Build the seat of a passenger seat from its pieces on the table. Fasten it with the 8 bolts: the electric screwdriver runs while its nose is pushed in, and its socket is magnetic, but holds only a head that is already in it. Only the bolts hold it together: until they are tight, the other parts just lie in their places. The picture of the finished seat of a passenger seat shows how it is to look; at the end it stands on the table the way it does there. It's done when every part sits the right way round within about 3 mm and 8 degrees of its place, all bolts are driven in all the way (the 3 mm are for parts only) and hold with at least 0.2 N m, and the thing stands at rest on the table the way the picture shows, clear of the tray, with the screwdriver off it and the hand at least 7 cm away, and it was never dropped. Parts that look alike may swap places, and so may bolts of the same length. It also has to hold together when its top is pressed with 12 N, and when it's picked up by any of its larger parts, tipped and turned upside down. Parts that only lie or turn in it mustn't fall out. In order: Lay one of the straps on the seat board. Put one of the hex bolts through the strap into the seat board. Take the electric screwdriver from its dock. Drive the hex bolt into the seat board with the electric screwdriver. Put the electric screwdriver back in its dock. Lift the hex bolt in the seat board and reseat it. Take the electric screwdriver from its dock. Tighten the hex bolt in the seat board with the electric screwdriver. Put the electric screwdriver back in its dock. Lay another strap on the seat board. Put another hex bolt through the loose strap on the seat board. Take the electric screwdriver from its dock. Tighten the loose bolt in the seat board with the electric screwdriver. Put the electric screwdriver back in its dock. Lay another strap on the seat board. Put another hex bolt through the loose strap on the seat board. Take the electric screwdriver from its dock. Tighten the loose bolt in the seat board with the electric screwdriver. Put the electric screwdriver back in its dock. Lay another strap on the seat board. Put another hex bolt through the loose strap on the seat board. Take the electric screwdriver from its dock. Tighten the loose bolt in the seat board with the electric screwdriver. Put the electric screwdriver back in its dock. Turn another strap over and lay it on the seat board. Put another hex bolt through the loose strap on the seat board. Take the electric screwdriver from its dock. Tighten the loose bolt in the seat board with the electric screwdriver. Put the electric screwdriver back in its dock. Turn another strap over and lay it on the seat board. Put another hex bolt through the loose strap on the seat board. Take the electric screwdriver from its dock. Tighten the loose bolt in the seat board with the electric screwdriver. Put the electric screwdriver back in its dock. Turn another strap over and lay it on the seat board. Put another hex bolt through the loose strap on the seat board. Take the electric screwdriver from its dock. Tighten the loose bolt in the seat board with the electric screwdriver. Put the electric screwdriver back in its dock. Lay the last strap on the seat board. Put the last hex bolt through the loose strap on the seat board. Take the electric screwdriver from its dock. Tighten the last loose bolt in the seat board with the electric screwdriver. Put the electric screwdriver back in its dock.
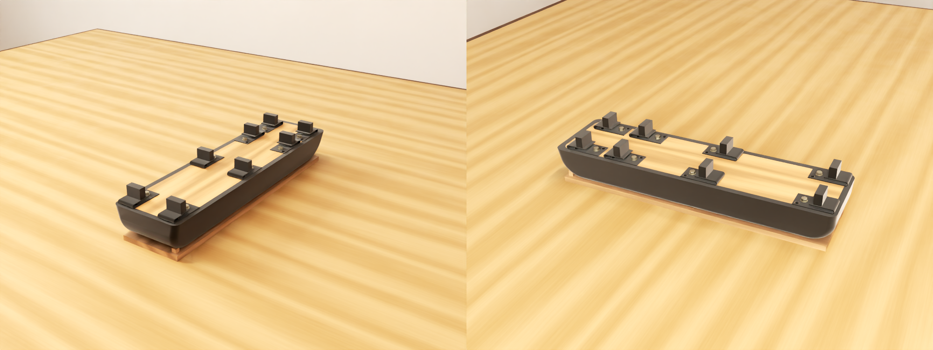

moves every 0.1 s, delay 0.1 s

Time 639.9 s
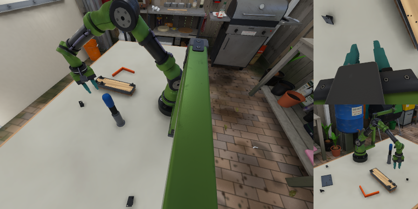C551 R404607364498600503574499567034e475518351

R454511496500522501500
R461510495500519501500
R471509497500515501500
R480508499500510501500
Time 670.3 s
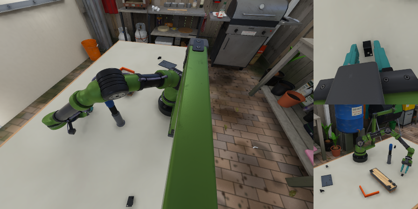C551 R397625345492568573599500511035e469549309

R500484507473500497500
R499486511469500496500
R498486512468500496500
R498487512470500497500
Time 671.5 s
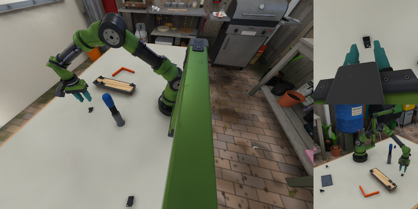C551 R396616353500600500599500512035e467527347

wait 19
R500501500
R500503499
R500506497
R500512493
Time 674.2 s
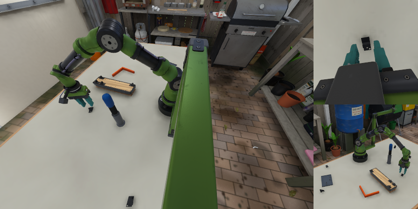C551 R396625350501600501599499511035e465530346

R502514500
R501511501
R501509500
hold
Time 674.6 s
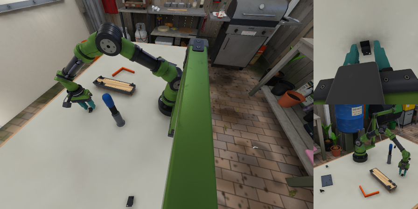C551 R397630350501600501599499512035e463532345

hold
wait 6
R500500500500500500466
hold
hold
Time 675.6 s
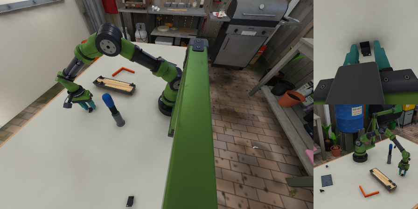C551 R397631350501600501599499511035e463532345

hold
hold
R500501500
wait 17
R500498500
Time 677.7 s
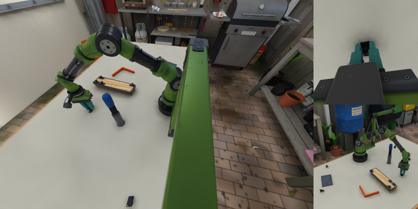C551 R397631350501600501599499512017e463532345

R500494500
R501488502500503500500
R503485504500506500500
R507484509500512500500
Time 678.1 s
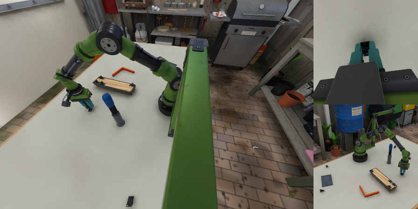C551 R397627350501600501600499508017e464531345

R511485513500519500500
R514486517500525500500
R516488521500529500500e512486506
R517490523500532500500
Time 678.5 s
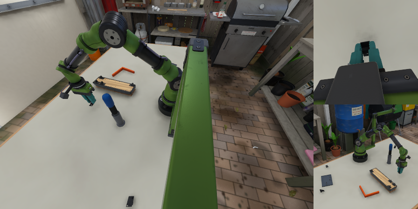C551 R402621356501600501597500477017e468526345

R517490523500533500500
R516491521500532500500
R515492520500532499500
R515494521500533499500
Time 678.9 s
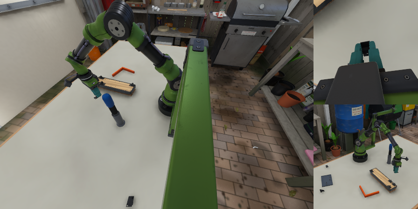C551 R410617366501600500575500434017e473521347

R516493522500532500500
R517493523500532500500
R517493523500532499500
R518495522501532499500
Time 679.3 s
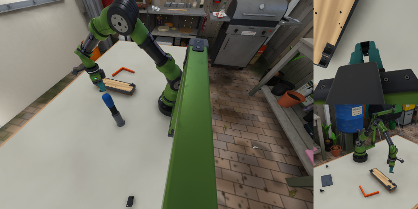C551 R417614376501600500535499406017e477518347

R517496522501532499500
R516497520500530499500
R514499518500527500500
R511500515501521500500
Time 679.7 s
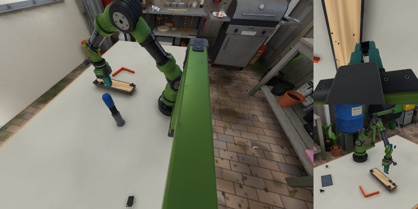C551 R424612385502600499489499401017e479516348

R509502512501516499500
R505504508500510499500
R502505504500504500500
R501504501
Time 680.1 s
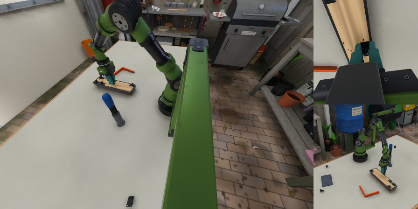C551 R428613389502600499468500405017e479516348

hold
R500500500500500500500
hold
R500500500
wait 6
R500503500
R500506500
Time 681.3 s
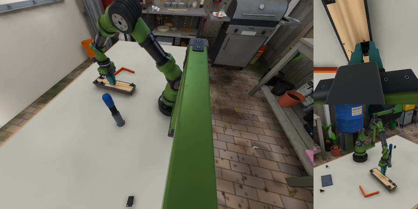C551 R428614389502600500468500405017e478516348

R500509500
R500511500
R501510500
R500507499
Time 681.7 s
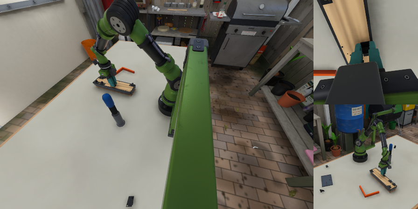C551 R428618389502600500468500405017e477518348

R500504499
R500503499
hold
hold
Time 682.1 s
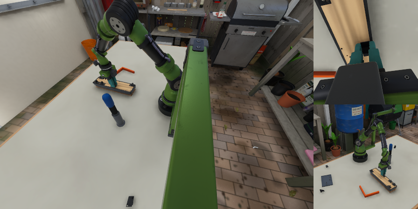C551 R428619389501600500468500405017e476518348

hold
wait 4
R500501500
R501499500
R500497500
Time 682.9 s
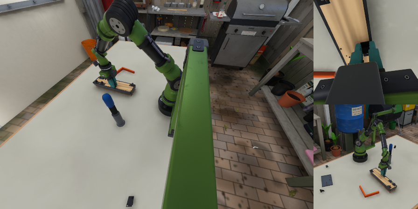C551 R428620389502600500468500405017e476518348

R499497499
hold
hold
hold
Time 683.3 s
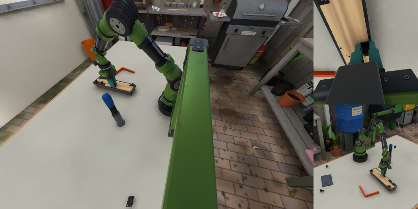C551 R427619389502600500468500405017e476518348

R500501500
R500502500
R500503500
hold
R499502500
hold
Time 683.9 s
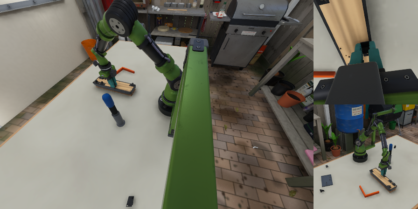C551 R427620389502600500468500405017e476519348

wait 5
R500501500
hold
hold
R499501500
R498501499
hold
hold
R498502499
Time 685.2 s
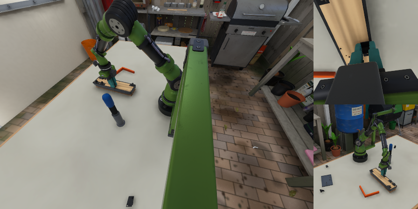C551 R427620389502600500468501405017e475519348

R499502499
R500502499
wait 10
R500502499499500500504
R500501499
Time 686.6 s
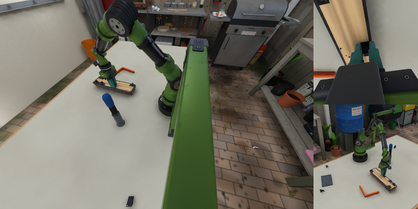C551 R428620389502600500468501405017e476519348

R499500500500500500515
R499500500500500500510
hold
hold
R500500500
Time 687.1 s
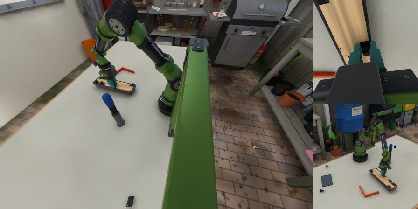C551 R427620389502600499468500405028e475519348

R501497500
R502492500
R506490503500502500500
R510490507500504500500
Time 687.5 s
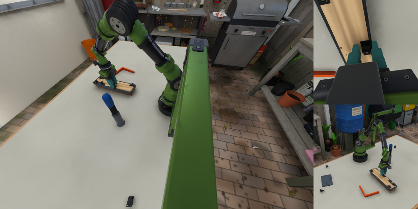C551 R428618389502600499468500405027e477518348

R515492511500507500500
R518494515500508500500
R523495519500510500500
R529496522500513500494
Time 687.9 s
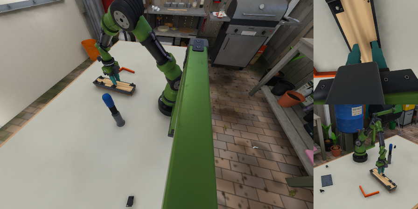C551 R434615393501600499459500409027e480515349

R534497526501515500500
R537497530501517500500
R540497532500518500500
R542498534500519500500
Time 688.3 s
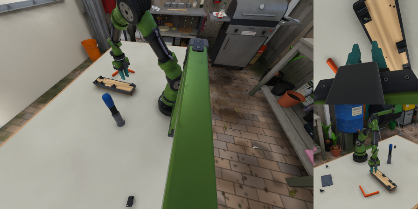C551 R450613406501600500437500422024e486511354

R542499534501519499497
R541500531501519499500
R542502529500519500500
R542502528500519500500
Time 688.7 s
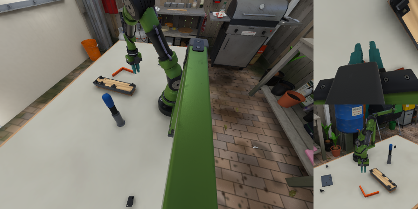C551 R466612418501600500420501440018e488511359

R543502529501518500500
R544503531501518499500
R544504531500519500500
R543503530500519500500
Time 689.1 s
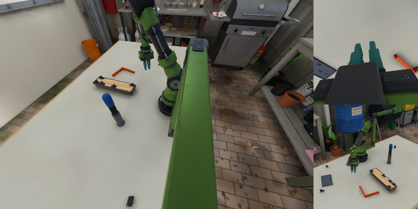C551 R488614433501600500405501469018e486513371

R542503529501519500500
R542504528501519500500e502510531
R542505528501518500500
R542505527500518499500
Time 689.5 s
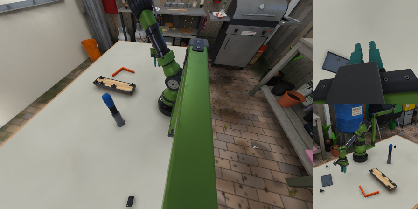C551 R504615444500600500400500494018e486516381

R539507526500517499500
R534509525501515500500
R527508520501512500500
R520506514501509500500
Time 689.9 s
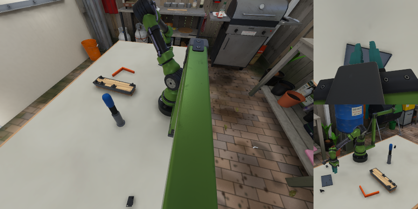C551 R523619456500600500402500521018e489525398

R511506508501505500500
R505507504500502500500
R501505502
hold
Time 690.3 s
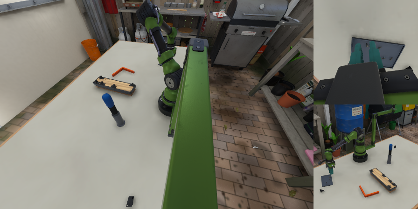C551 R527621459500600500404500528018e490527402

hold
hold
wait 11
R500501500499500500495
R501502500497501501500
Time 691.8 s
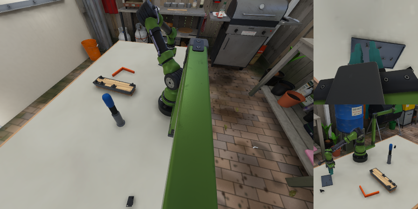C551 R527622459500600500404500528018e490527402

R501503501493501503500
R501504502488502504505
R501506503484502505500
R501508503481503507500
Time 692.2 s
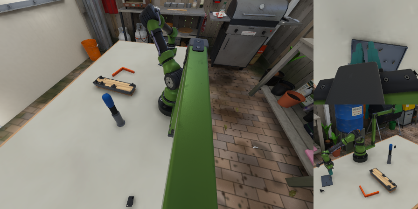C551 R528623460495599486405500530013e492531407

R501509504480503507500
R501509503483502505500
R500508502488502504500
R500508501492501503500
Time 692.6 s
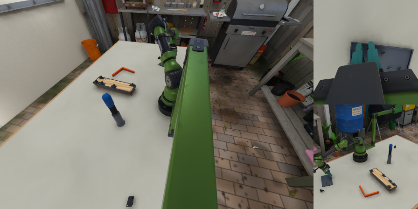C551 R528627461485590459406500534013e503545422

R500508500e502513507
R500507500499500500500
R500505500
R500502501
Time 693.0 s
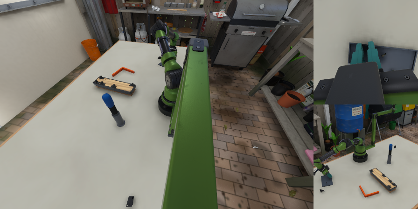C551 R528630461484588456406500534013e504549423

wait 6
R500500500500500500496
hold
hold
hold
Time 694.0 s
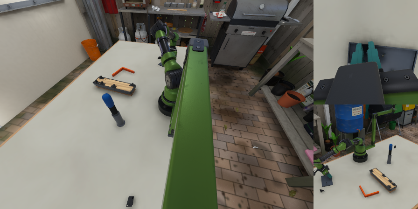C551 R528630461484588456406500534008e504549424

R500500500500500500497
hold
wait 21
R500499500
R499495500
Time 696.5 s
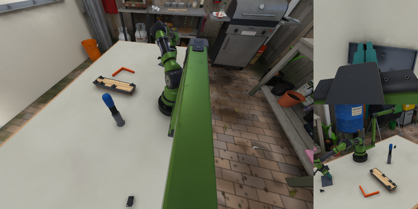C551 R528630461484588456406500534006e504549424

R496490497
R491488492500498500500
R485488488500497500500
R480490486500497500500
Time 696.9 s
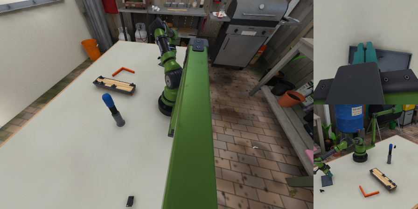C551 R525626459485589456405500532006e502546422

R475491484500496500500
R468490480501494500500
R462490475501493500500
R458490472500492500500
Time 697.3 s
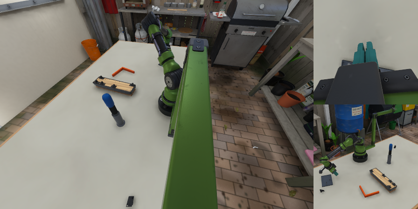C551 R513622451489589456403500525006e493539414

R457491470500492500500
R457492468500492500500
R458493466500492500500
R459494464499492500500
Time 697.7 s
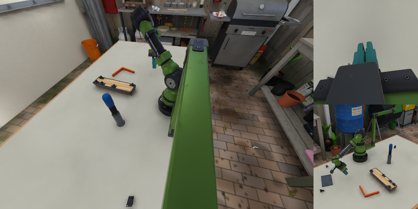C551 R494618438494590456401500514006e483531399

R460495463499492500500
R461495464499492500500
R460495464499492500500
R460495462499492500500
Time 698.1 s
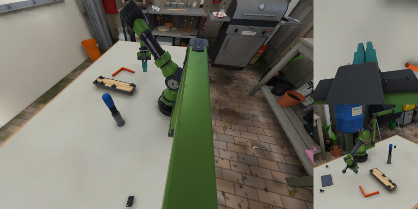C551 R477616422500589455400500501006e476525384

R462497461499492500500
R464499462499493500500
R469501466499493500500
R475501472499494501500
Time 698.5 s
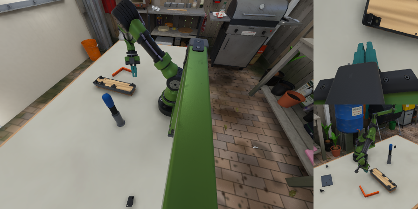C551 R460615406506589454401501490006e473522370

R481502479499496501500
R487502486500497500500
R490502490500498500500
R492502491
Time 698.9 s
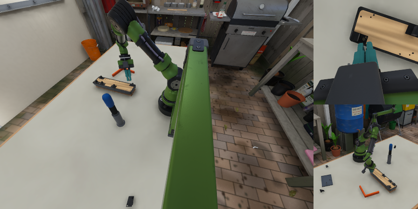C551 R452616398508589455401500483006e472522364

R493503492499498500500
R493505493
R494507495
R497509498
